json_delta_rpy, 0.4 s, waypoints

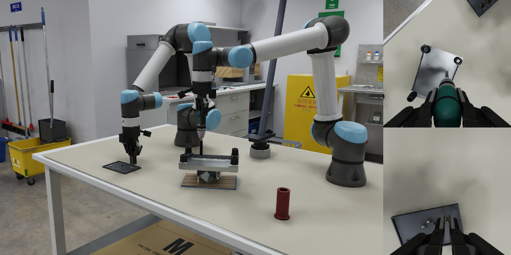R 522 -335 46, -2 2 -100, 14 99 1, 8. L 411 -42 245, 0 -1 -100, -62 -78 1, 35. Camera 1437 778 503, -74 -63 -22, -65 76 0

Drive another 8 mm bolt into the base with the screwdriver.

{"right": {"position": {"x": 0.3, "y": -0.1, "z": -6.0}, "rotation": {"roll": -1.0, "pitch": -1.0, "yaw": 1.0}, "grip": 0.11}, "left": {"position": {"x": 0.0, "y": 0.1, "z": 1.0}, "grip": 0.30}}
